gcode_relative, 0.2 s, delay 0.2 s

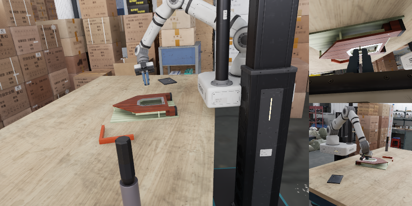R 225 490 99, -72 -12 -69, 6 -99 10, 6. Base. Camera -1004 390 427, 94 5 -34, 2 -100 -8

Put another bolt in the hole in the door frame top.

G91 G1 X-38.1 Y7.2 Z-5.1 A1.4 B6.6 C0.9 S3.7
